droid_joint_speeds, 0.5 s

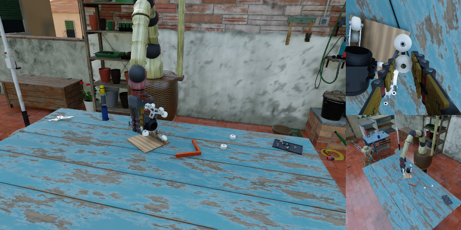R joints -12 22 36 87 0 34 119, 586 117 134, 0 -1 -100, 96 -28 0, 32. Torso joints 273. Base. Camera 1550 519 664, -89 -21 -41, -24 97 2

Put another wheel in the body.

[0.00, 0.03, 0.01, -0.02, 0.00, -0.03, 0.00, 0.79, 0.000, 0.000, 0.000, 0.000]
